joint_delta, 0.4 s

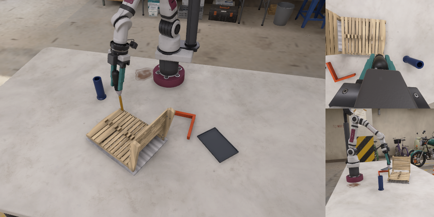R joints 23 7 124 -12 37 -3, 334 -147 188, 24 -13 -96, -46 -89 1, 31. Camera 993 191 765, -69 -16 -70, -22 98 -1

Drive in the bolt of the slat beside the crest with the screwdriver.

R500499512502489504469
